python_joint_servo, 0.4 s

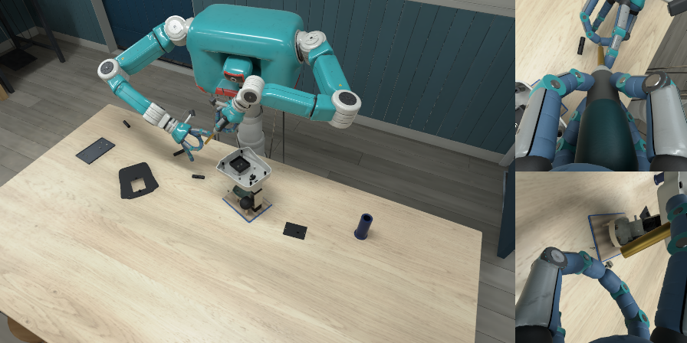R joints 46 55 -64 115 -82 35 -145, 371 -71 162, 0 82 -57, 98 12 17, 0, tips 0 -5 111, 76 0 122, 0 6 111, -83 0 119. L joints 70 45 -57 119 -90 66 -26, 368 21 291, -2 -57 -82, -34 -77 55, 22, tips 0 20 122, 17 0 122, 0 -16 123, -18 0 123. Torso joints 486. Base. Camera 1230 432 1079, -64 -21 -74, -30 96 -1
right.servo_j([0.799, 0.965, -1.122, 2.004, -1.426, 0.618, -2.535])
right.gripper.move(0.000)
right.move_thumb(0.000, -0.005, 0.111)
right.move_index(0.076, 0.000, 0.122)
right.move_middle(0.000, 0.006, 0.111)
right.move_ring(-0.083, 0.000, 0.119)
left.servo_j([1.229, 0.793, -0.994, 2.077, -1.564, 1.156, -0.452])
left.gripper.move(0.022)
left.move_thumb(0.000, 0.020, 0.122)
left.move_index(0.017, 0.000, 0.122)
left.move_middle(0.000, -0.016, 0.123)
left.move_ring(-0.018, 0.000, 0.123)
torso.move(0.486)
base.move(0.000, 0.000, 0.000)

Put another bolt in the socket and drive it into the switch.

right.servo_j([0.801, 0.966, -1.122, 2.007, -1.428, 0.618, -2.529])
right.move_thumb(0.000, 0.009, 0.098)
right.move_index(0.076, 0.000, 0.121)
right.move_middle(0.000, -0.015, 0.090)
right.move_ring(-0.085, 0.000, 0.117)
left.servo_j([1.224, 0.779, -1.005, 2.071, -1.582, 1.149, -0.448])
left.gripper.move(0.008)
left.move_thumb(0.002, -0.003, 0.109)
left.move_index(-0.014, 0.001, 0.101)
left.move_middle(0.009, 0.017, 0.099)
left.move_ring(0.010, 0.001, 0.105)
